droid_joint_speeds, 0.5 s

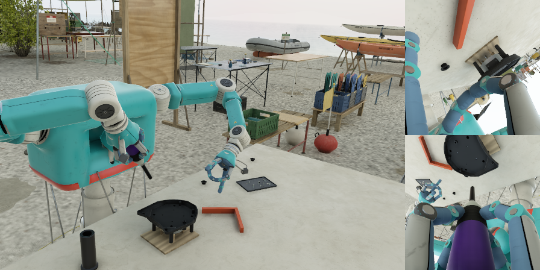R joints 93 73 -65 109 -43 74 52, 388 -149 326, -18 59 -79, -98 -13 13, 28, tips 0 -22 120, 21 0 119, 0 20 119, -21 0 120. L joints 66 84 -85 115 -36 38 8, 390 227 109, 1 -79 -62, 100 3 -2, 0, tips 0 5 111, 81 0 119, 0 -6 111, -81 0 119. Torso joints 383. Base. Camera 1049 -732 675, -57 76 -32, 79 61 5

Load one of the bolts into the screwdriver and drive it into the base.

[0.00, 0.00, 0.00, 0.00, 0.00, -0.01, 0.02, 0.89, 0.000, 0.000, 0.000, 0.000, 0.000, 0.000, 0.000, 0.000, 0.000, 0.000, 0.000, 0.000, -0.05, -0.07, 0.05, 0.00, 0.06, -0.04, -0.08, 1.00, 0.000, 0.000, 0.000, 0.000, 0.000, 0.000, 0.000, 0.000, 0.000, 0.000, 0.000, 0.000, 0.000, 0.000, 0.000, 0.000]
